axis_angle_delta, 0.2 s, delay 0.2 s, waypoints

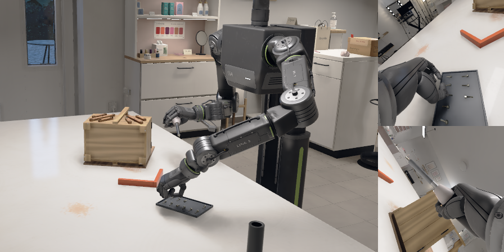R 366 -104 147, 73 -29 -62, 68 20 71, 0, tips 14 41 101, 19 46 104, 4 30 99, -11 40 103, -23 39 90. L 528 264 28, -11 -20 -97, -88 48 0, 3, tips 15 -28 90, 15 -51 91, 6 -37 62, -9 -34 55, -18 -33 50. Base. Camera 1152 1484 622, -47 -84 -26, -88 48 4

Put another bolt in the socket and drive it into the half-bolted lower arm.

right position: 1.5 -0.1 2.7; rotation: -0.63 -0.33 0.70 12.1; thumb: 0.4 1.5 -0.7; index: -0.2 -1.6 -0.8; middle: 0.0 -0.1 0.0; ring: 0.0 0.1 0.0; little: 0.1 -0.2 -0.1
left position: 0.5 1.1 -0.4; rotation: 0.32 -0.36 0.87 0.8; gripper: 0.4; thumb: 0.0 0.0 0.0; index: 0.0 0.0 0.0; middle: 0.0 0.0 -0.1; ring: 0.0 0.0 0.0; little: 0.0 0.0 -0.1
base: 0.0 0.0 0.0
